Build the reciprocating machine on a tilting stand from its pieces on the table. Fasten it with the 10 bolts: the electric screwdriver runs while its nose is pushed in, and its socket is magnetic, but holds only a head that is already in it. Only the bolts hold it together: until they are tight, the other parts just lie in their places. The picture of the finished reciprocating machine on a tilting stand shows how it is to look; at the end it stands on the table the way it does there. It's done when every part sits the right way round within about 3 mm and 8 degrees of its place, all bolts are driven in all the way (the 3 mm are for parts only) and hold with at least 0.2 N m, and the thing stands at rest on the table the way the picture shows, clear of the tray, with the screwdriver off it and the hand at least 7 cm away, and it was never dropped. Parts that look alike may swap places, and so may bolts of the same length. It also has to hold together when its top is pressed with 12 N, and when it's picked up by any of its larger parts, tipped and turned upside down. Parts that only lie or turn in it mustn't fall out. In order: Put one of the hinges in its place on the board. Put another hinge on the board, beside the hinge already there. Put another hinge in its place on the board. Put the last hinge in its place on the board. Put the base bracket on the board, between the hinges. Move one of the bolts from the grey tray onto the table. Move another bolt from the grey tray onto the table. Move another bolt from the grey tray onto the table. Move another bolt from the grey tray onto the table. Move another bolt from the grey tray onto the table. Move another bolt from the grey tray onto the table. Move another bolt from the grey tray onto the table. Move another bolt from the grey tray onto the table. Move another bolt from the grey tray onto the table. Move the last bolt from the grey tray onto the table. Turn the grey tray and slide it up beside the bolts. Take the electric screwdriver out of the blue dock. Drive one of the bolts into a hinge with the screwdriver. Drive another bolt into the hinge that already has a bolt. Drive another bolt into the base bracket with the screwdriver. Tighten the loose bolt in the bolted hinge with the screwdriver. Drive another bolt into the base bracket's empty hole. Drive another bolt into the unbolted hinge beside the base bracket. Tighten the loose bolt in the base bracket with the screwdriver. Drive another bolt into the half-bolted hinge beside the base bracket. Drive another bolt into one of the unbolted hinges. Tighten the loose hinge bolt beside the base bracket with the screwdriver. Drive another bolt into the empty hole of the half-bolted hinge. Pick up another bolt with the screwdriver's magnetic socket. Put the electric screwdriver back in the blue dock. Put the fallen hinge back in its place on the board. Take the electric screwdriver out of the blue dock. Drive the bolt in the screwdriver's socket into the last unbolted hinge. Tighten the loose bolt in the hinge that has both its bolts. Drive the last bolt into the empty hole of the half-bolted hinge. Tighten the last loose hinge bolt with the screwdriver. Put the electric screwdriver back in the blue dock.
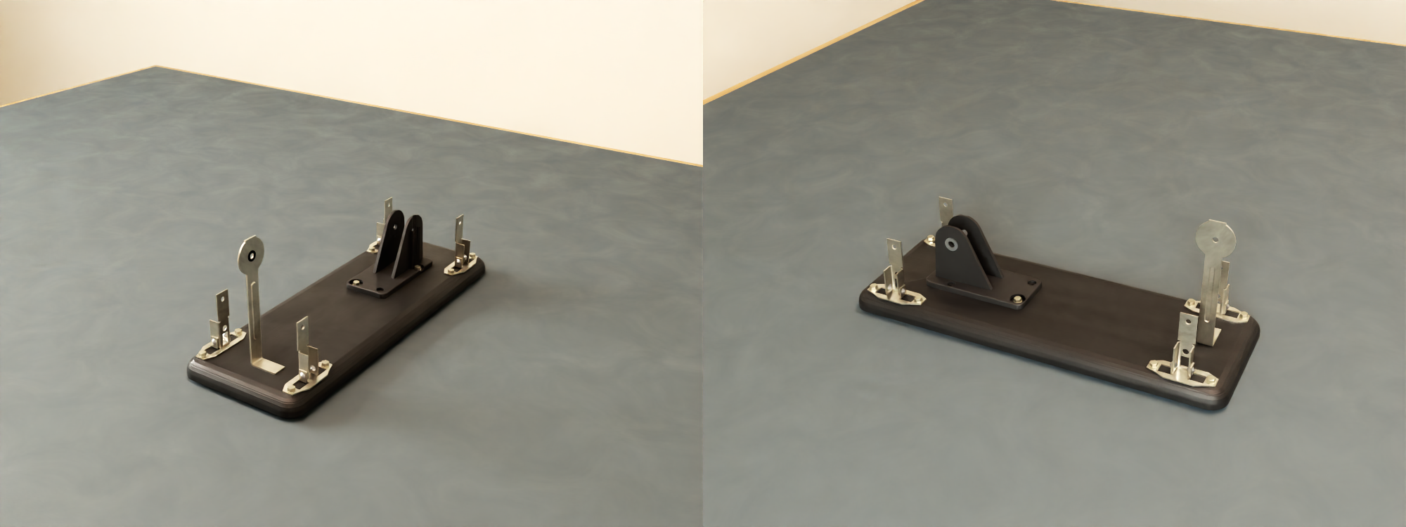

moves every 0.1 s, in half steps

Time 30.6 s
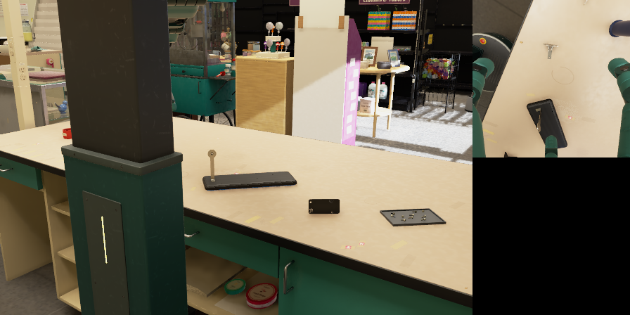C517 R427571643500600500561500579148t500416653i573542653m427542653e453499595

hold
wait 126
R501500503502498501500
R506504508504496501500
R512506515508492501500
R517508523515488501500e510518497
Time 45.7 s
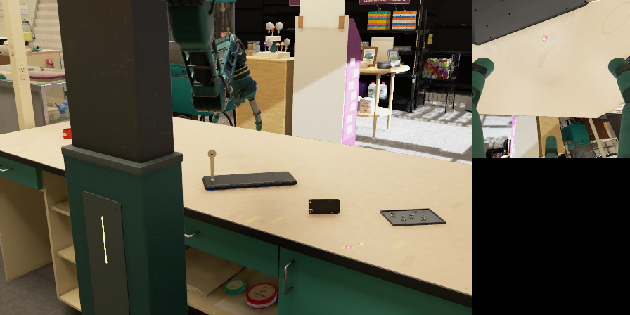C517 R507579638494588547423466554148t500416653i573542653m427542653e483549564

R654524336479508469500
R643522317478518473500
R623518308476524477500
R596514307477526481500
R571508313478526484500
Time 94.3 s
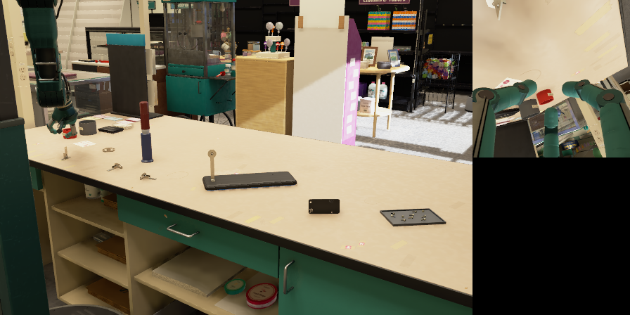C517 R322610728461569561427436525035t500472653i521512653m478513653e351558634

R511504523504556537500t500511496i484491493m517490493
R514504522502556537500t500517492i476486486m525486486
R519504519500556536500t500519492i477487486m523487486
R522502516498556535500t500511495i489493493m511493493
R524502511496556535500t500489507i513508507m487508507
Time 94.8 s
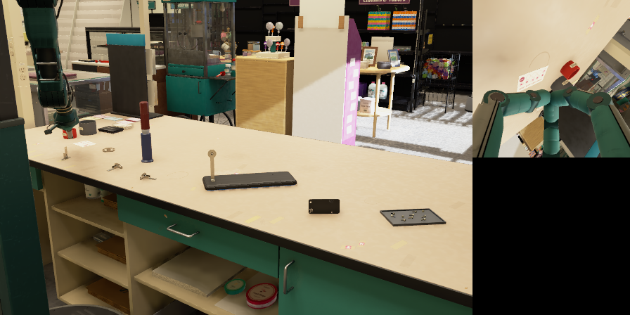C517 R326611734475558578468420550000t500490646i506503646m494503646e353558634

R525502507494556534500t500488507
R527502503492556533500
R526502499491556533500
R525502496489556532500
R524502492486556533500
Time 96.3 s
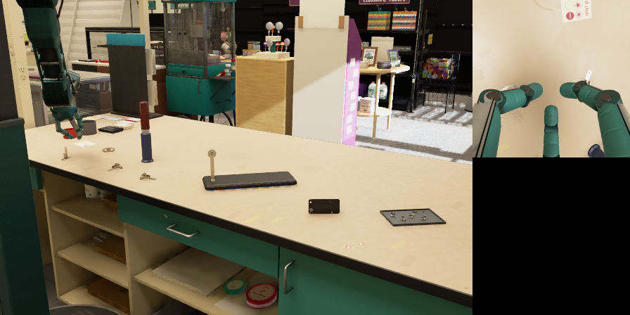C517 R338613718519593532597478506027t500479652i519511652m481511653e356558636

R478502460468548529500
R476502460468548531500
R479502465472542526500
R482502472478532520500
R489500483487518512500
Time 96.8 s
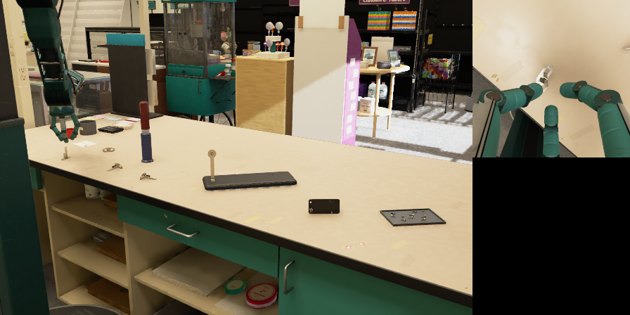C517 R332614708503600504596498473027t500479652i519511652m481511653e357558636

R496500492
hold
R500500500500500500500
R500500500
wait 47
R500502500
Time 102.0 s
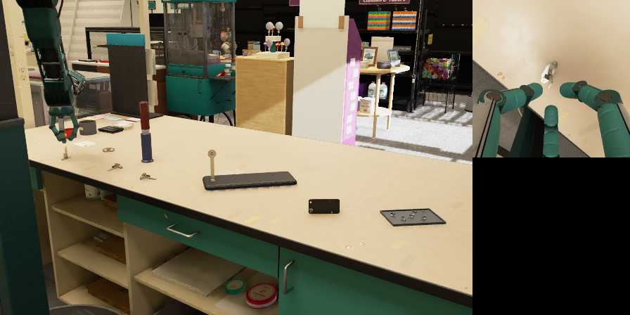C517 R331614707499600500595501468027t500479652i519511652m481511653e357558636

R502512501
R501526503
R501534503500502500500
R501536503
R502530501
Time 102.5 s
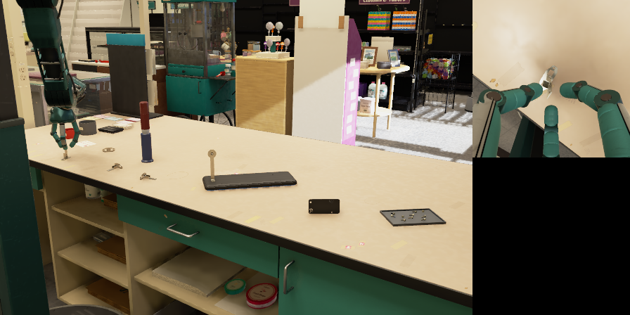C517 R331620707499600500594500467027t500479652i519511652m481511653e357558636

R502524501500500500500
R500514500
hold
hold
Rt500502500i498499500m502499500
Rt500505500i496497500m504497500
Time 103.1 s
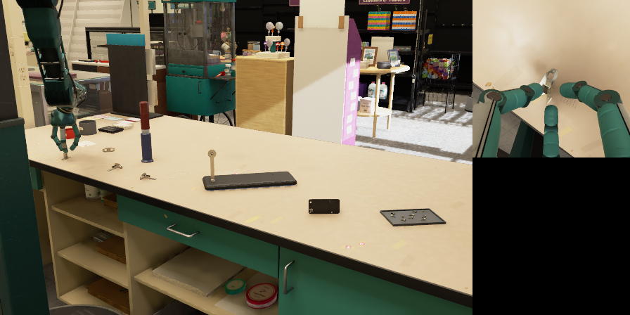C517 R332624707499600500594500467025t500479652i518510653m482510653e357557637

Rt500505500
Rt500505500i495497500m505497500
Rt500505500i495497500m505497500
Rt500505500i495497500m505497500
Rt500505500i495497500m505497500
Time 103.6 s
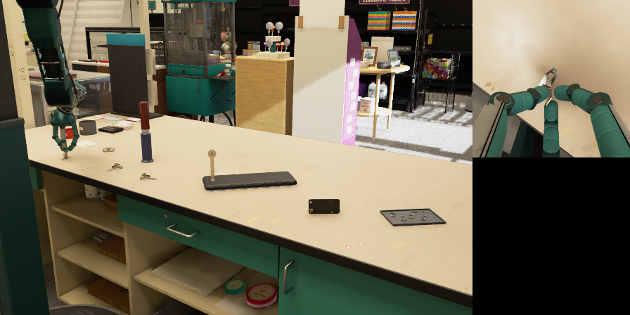C517 R332624707499600500594500467009t500488653i511506653m489506653e357557637

Rt500505500i495497500m505497500
Rt500505500i495497500m505497500
Rt500501500i495497500m505497500
Rt500502499i497498498m503498498
Rt500502498
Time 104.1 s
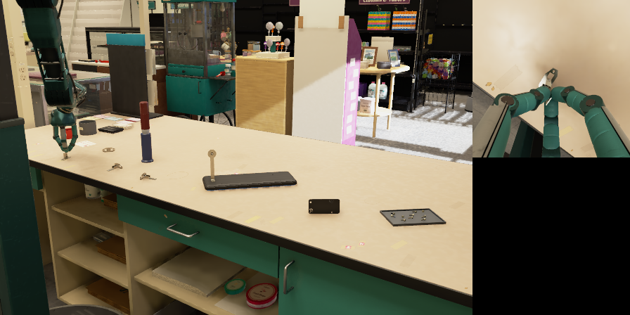C517 R332624707499600500594500467002t500490653i507504654m493504654e357557637

hold
hold
hold
Ri498498499m501499499
Ri498498499m501499499
Ri499498499m501498499
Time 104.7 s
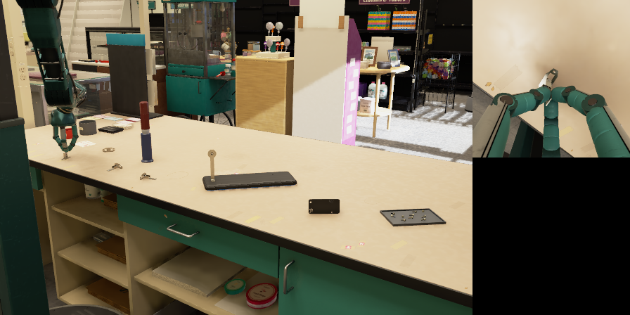C517 R332624707499600499594500467002t500490653i508504653m492505653e357557637

Ri499498499m502498499
Ri499498499m502498499
Ri499498499m501498499
Ri498498499m501498499
Ri499498499m501498499
Ri499498499m501498499
Ri499498499m501498499
Ri499498499m501498499
Ri499498499m501498499
Ri499498499m501498499
Rt500503499i499498499m501498499
Ri499498499m501498499
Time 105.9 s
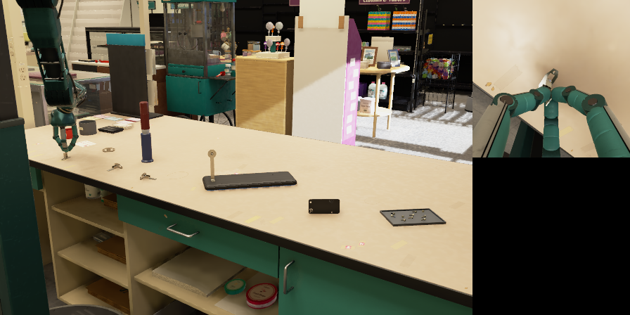C517 R332624707499600500594500467002t500490653i508504653m492504653e357557637

Ri499498499m501498499
Ri499498499m501498499
Ri498498499m501498499
Ri498498499m501498499
Ri498498499m501498499
Ri499498498m501498499
Ri499498498m501498499
Ri499498499m501498499
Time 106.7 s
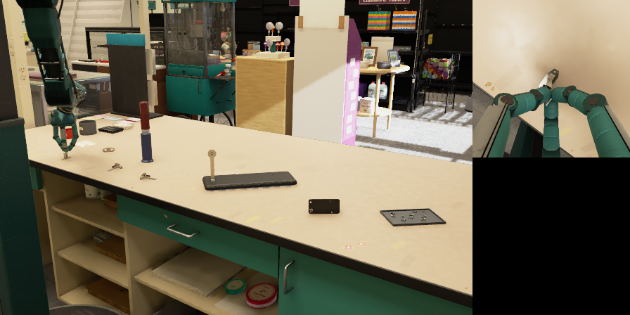C517 R332624707499600499594500467002t500490653i508505652m492504652e357557637

Ri499498499m501498499
Ri499498499m501498499
Ri498498499m501498499
Ri499498499m501498499
Ri499498499m501498499
R505488498i499498499m501498499
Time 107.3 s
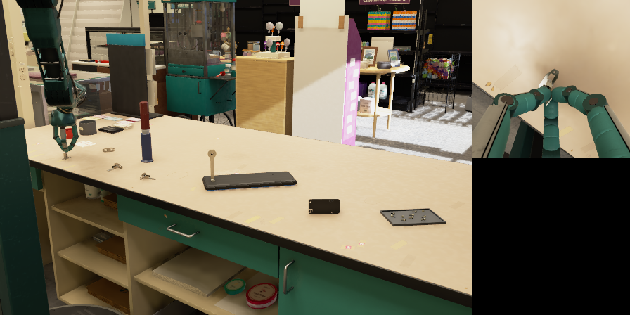C517 R332624707499600500594500467002t500490653i508505652m492504652e357557637

R513470494500502500500i499498499m501498499
R533456484500508500500i499498499m501498499
R559452470500512500500i499498499m501498499
R578450460500516500500i499498499m501498499
R586450456498518499500i499498499m501498499
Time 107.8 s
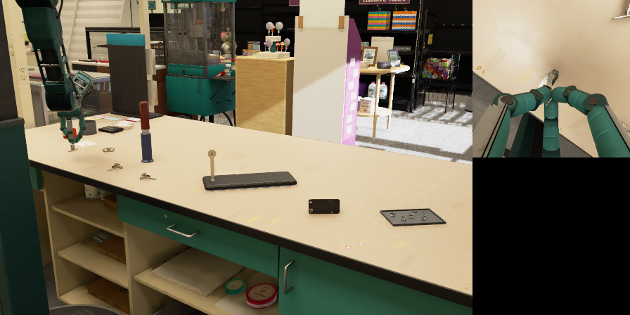C517 R343613702499600500591501459002t500490653i508505652m492504652e362561628

R585448458498518499500i499498499m501498499
R584450460498518499500i499498499m501498499
R583450457498518499500i499498499m501498499
R584448455498518499500i499498499m501498499
R586452456498518499500i499498499m501498499
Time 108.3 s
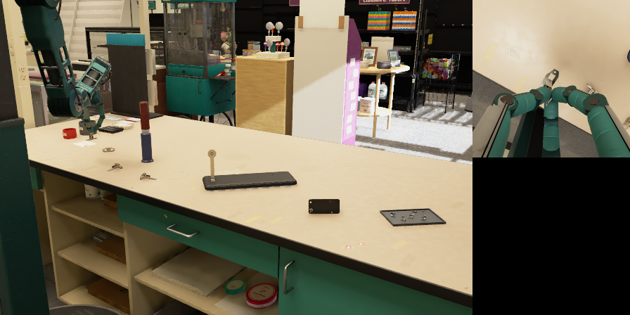C517 R366599690499600500583501445002t500490653i508505652m492504652e367564620

R590460456498518499500i499498500m501498500
R593472454498520499500i499498500m501498500
R595484453498520499500i499498499m501498499
R598494452499520497500i498498499m501498499
R598498452499520497500i499498499m501498499
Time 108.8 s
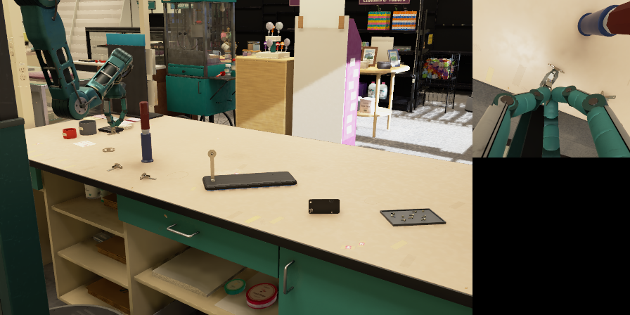C517 R391592678499600500572501431002t500490653i508505652m492504653e373564615

R598500452498520499500i499498499m501498499
R599502454498520499500i499498499m501498499
R599502454501522498500i499498499m501498499
R597502454501524496500i499498499m501498499
R596502451501522496500i499498499m501498499
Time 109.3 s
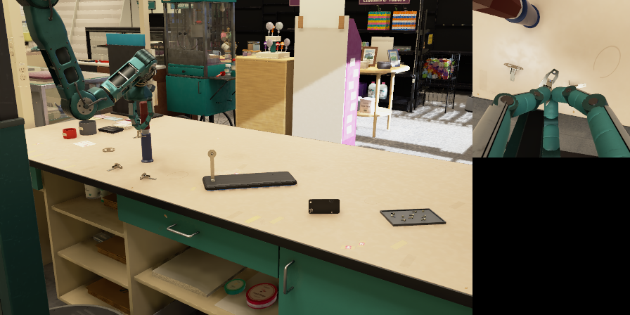C517 R414592667499600501558501419002t500490653i508505652m492504653e380563613

R598502452501522498500i499498499m501498499
R598508452498520499500i499498499m501498499
R597516454497518501500i499498499m501498499
R594526455497516501500i499498499m501498499
R590534456498518499500i499498499m501498499
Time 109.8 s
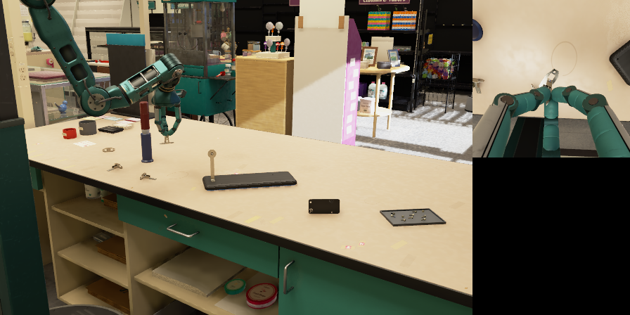C517 R443596653498600501541501409002t500490653i508505652m492504652e393560612

R588538455499518497500i499498499m501498499
R588540455499518497500i499498499m501498499
R588540455499518497500i499498499m501498499
R588540455499520497500i499498499m501498499
R583540457501518498500i499498499m501498499
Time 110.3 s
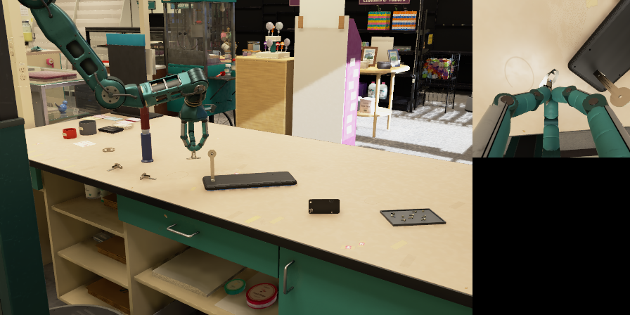C517 R466607641499600500525500403002t500490653i508505652m492504652e407553609

R577538462501516498500i499498499m501498499
R559536470499512497500i499498499m501498499
R533536484499508497500i499498499m501498499
R512528496i499498499m501498499
R502512501i499498499m501498499
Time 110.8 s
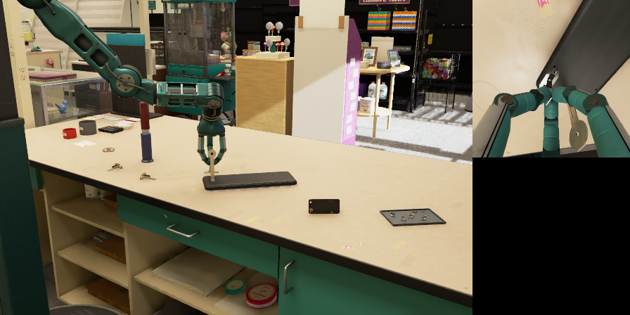C517 R479617634499600500515500401002t500490653i508505652m492504652e418545607

Ri499498500m501498500
Ri499498500m501498500
Ri499498499m501498499
R500500500i499498499m501498499
Ri499498499m501498499
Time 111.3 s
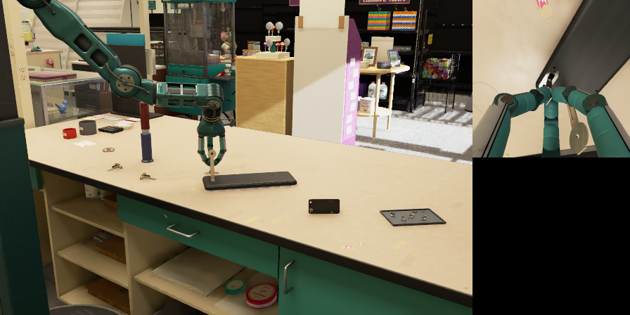C517 R479617634500600500515500401002t500490653i508505652m492504653e418545607

Ri499498499m501498499
Ri499498499m501498499
Ri499498499m501498499
Ri499498499m501498499
Ri499498499m501498499
Ri499498499m501498499
Ri499498499m501498499
Ri499498499m501498499
Ri499498499m501498499
Ri499498499m501498499
Ri499498499m501498499
Ri499498499m501498499
Ri499498499m501498499
Ri499498499m501498499
Ri499498499m501498499
Ri499498499m501498499
Ri499498499m501498499
Ri499498499m501498499
Ri499498500m501498500
Ri499498500m501498500
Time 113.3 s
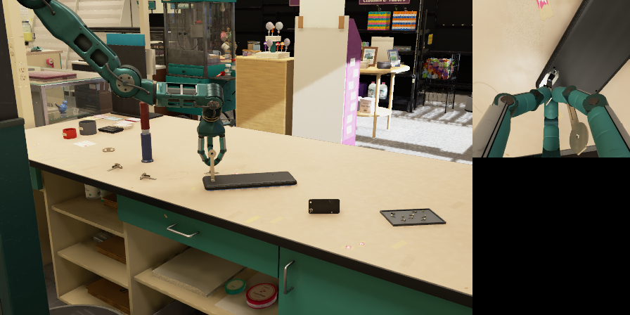C517 R479617634500600500515500401002t500490653i508505652m492504652e418545607

Ri499498499m501498499
Ri499498499m501498499
Ri499498499m501498499
Ri499498499m501498499
Ri499498499m501498499
Ri499498499m501498499
Ri499498499m501498499
Ri499498499m501498499
R500504500i499498499m501498499
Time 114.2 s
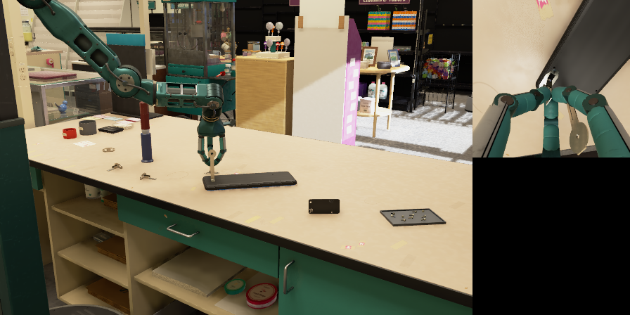C517 R479617634500600500515500401002t500490653i508505652m492504652e418545607

R504512501500498500500i499498499m501498499
R506516502500496500500i499498499m501498499
R504512501i499498499m501498499
Ri499498499m501498499
Ri499498499m501498499
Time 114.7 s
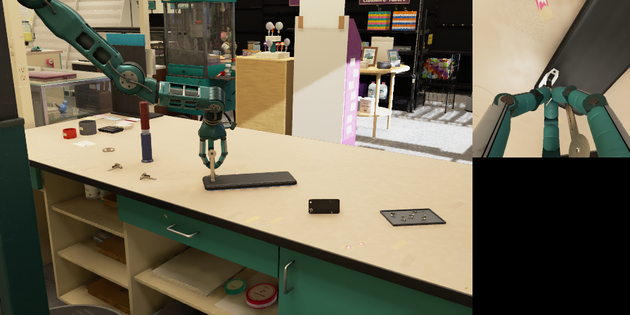C517 R480619635500600500517500401002t500490653i508505652m492504652e421543607

Ri499498499m501498499
Ri499498499m501498499
Ri499498499m501498499
Ri499498499m501498499
Ri499498500m501498500
Rt500501499i499499500m500499500
Rt500499500i500500499
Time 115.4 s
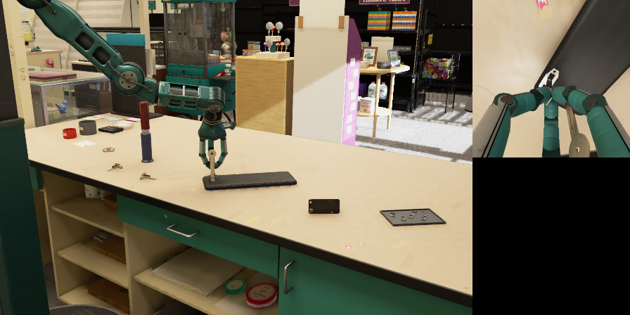C517 R480619635500600500517500401002t500490653i508505653m492505653e420543607

Ri501501500m499501500
Rt500498500i502501500m498501500
Rt500498500i503501500m497502500
Rt500497500i503502500m497502500
Rt500493500i507504500m493504500
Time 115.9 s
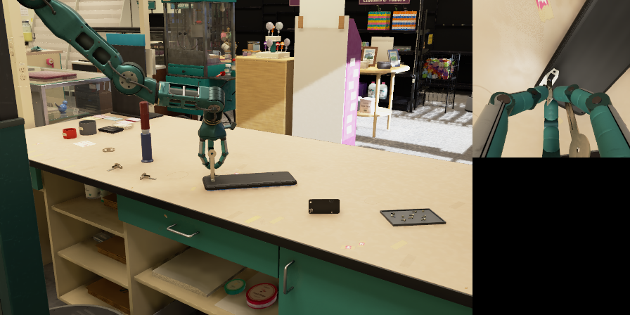C517 R480619635500600500517500401009t500486653i511506652m489506653e420543607

hold
Rm495503500
hold
hold
hold
R500490500
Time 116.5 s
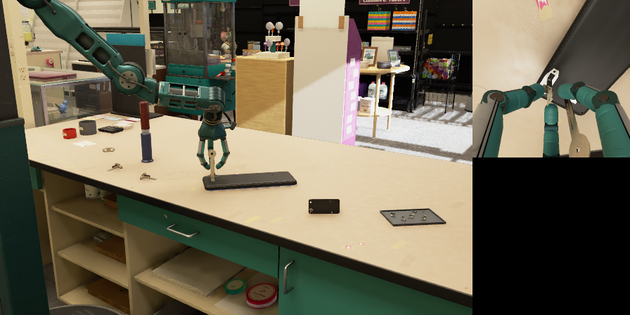C517 R480619635500600500517500401022t500481653i516509652m483510653e420543607

R499476502
R499468502
R500466500
R498474499
hold
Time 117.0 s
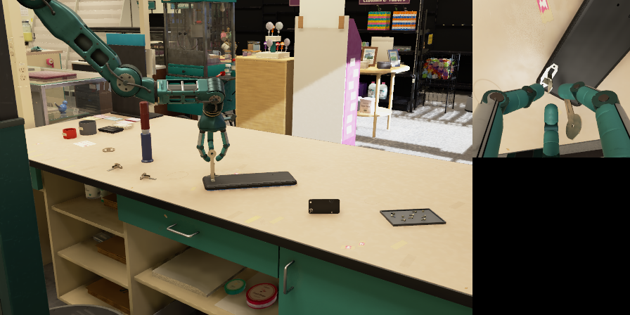C517 R480613635500600500517500401022t500481653i516509652m483510653e418545607

R500498500
hold
hold
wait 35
R500498500
R500478500
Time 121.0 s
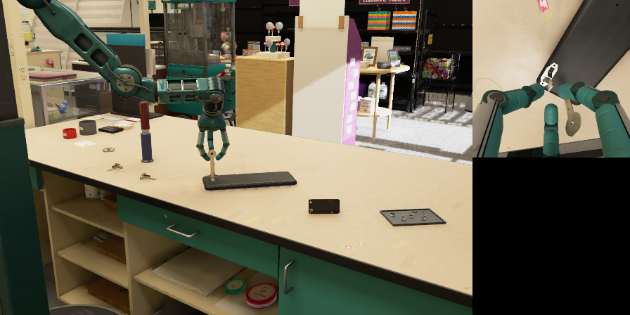C517 R480612635500600500517500401022t500481653i516509652m483510653e418545607

R500452500t500498500i502501500m499501500
R500424500t500493500i507504500m494504500
R498404499t500487500i511506500m489506500
R498394499t500484500i514508500m485508500
R500392500t500482500i516509500m484509500
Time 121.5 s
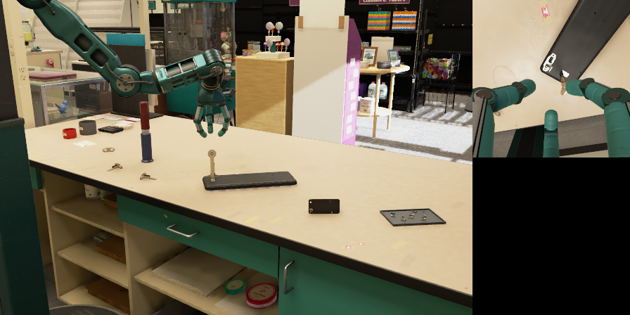C517 R480588635500600500517500401049t500466653i528516652m472516653e418545607

R505396510501494492500t500482500i517510500m483510500
R508406524503488480500t500482500i517510500m483510500
R511440546498472470500t500482500i517510500m483510500
R516476563492454463500t500482500i516509500m484509500
R518498574488444462500
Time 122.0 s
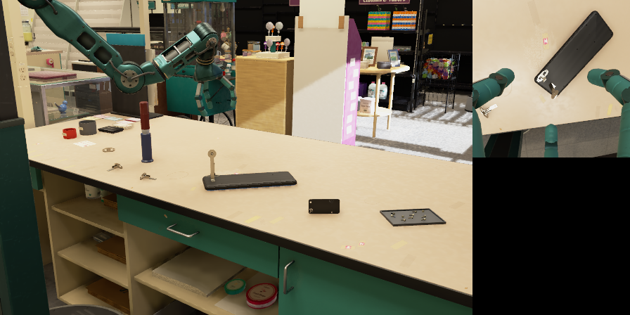C517 R484572645525597501541491409106t500438653i553530653m447531653e420543612

R519502577486442463500t500494499
R512502581485440465500
R502500584486440467500
R496500588487438470500
R496500590487436472500
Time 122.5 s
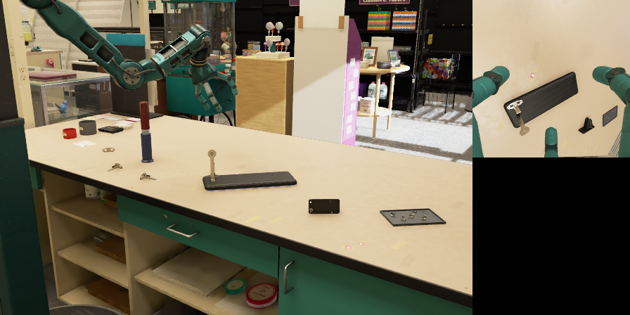C517 R486572668550586511576463446114t500435652i556532653m444532653e416542624

R491502590486436474500
R483502590488436474500
R474502592490436473500
R465500594493438472500
R458500593495438473500
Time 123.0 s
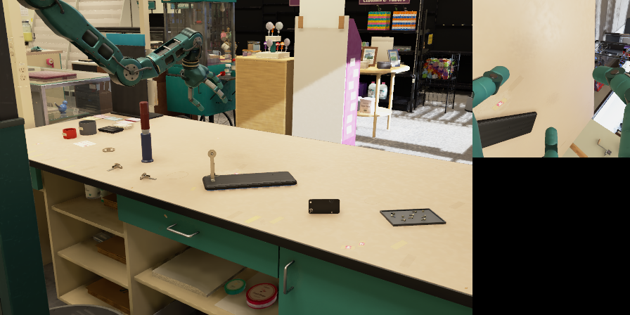C517 R480572694557574536580440499114t500434652i556532653m444532653e412541634

R455502590492438474500
R448502588492436474500
R437502582492436474500
R430502579492436476500
R428500578492436476500
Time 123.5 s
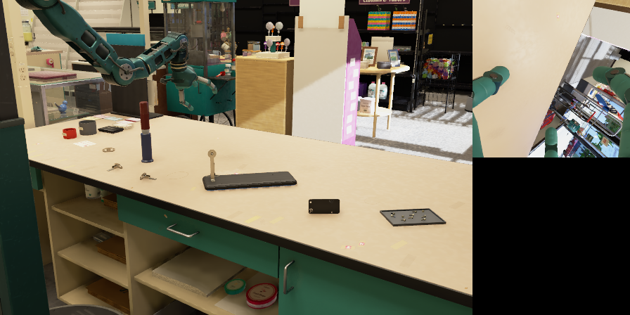C517 R463572717544565561550425544114t500434652i556532653m444532653e404542642

R426498576492436476500
R424498571492438476500
R419498560491438478500
R412500551489436477500
R409500548489436477500
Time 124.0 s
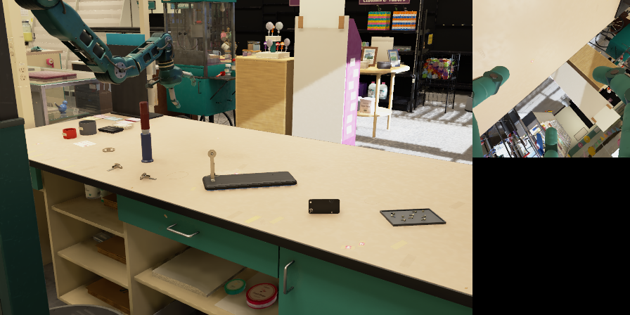C517 R440572734517565574499425566114t500434652i556532653m444532653e397541649

R407500548489436477500
R407498541489436477500
R408500533487436476500
R408500525487438476500
R409498519487438476500
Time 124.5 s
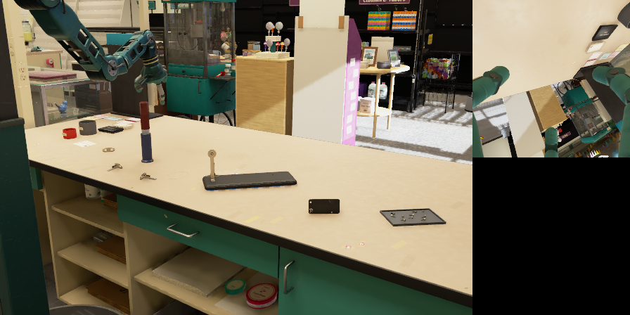C517 R415572743489572568446438557114t500434652i556532653m444532653e388540655

R410496515485438476500
R413496512485438476500
R418498505485438476500
R424500499485438476500
R427500495484438473500
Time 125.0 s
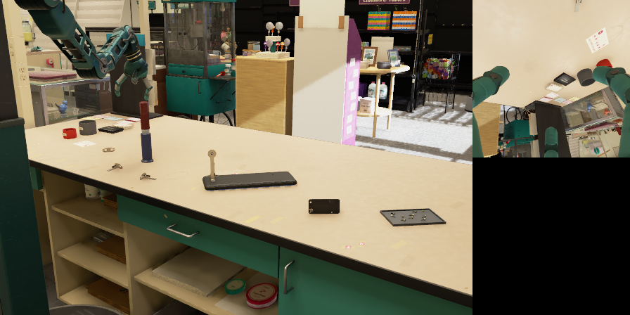C517 R392572743474585546410461521114t500434652i556532653m444532653e378539660

R428500494484438473500
R431500492484440473500
R434498489482440472500
R440498489483440471500
R447498488483440471500
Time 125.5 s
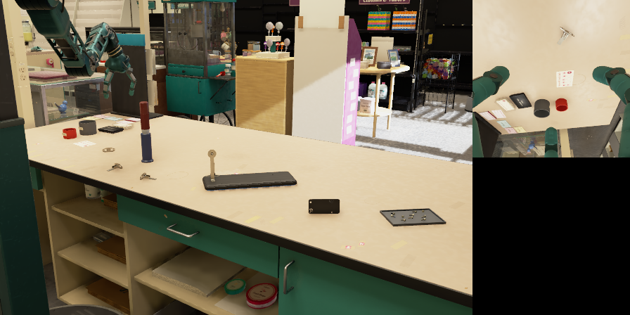C517 R375572740480596517405486471114t500434652i556532653m444532653e367537663

R450500486484442469500
R452504485484444469500
R462536489486454474500
R473574493490466481500
R485598495494482492500
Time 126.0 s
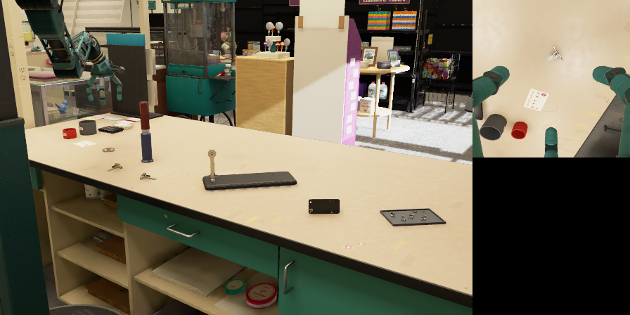C517 R365582737500600500424500435114t500434652i556532653m444532653e358539662

R496604499
R503604499
R502596501
R500578500
R498554499
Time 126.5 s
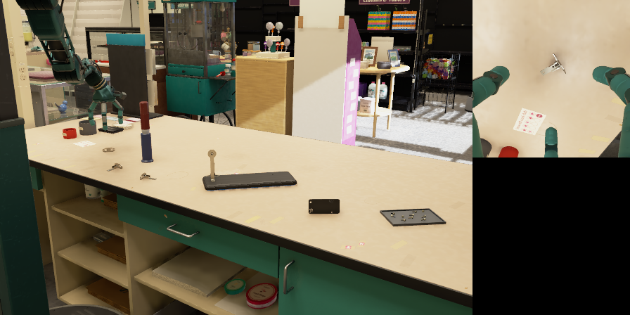C517 R365607736499600500424499435114t500434652i556532653m444532653e357540660

R500528500
hold
hold
hold
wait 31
R501502498t500509500i497498500m502499500
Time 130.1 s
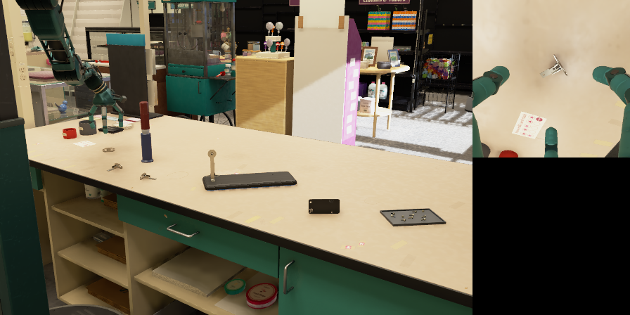C517 R365609736499600500424500435114t500435652i556532653m444532653e357540660

R500506494500498500500t500514500i492496500m507496500
R501510490t500515500i490494500m509495500
R503512491500498500500t500507500i490494500m510494500
R503512491500498500500i490494500m510494500
R504512489500498500500t500501500i490494500m510494500
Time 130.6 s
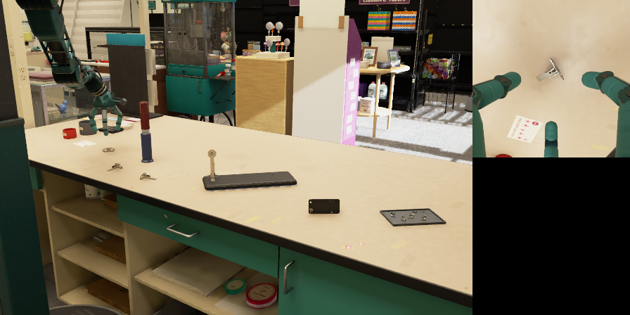C517 R366612734499600500425500434084t500449652i543525652m456525653e358543658

R504512489500498500500t500503500i490494500m510494500
R504512489500498500500t500509500i490494500m510494500
R504510489500498500500t500512500i490494500m511494500
R504512489500498500500t500512500i489494500m511494500
R504512489500498500500t500512500i489494500m511493500
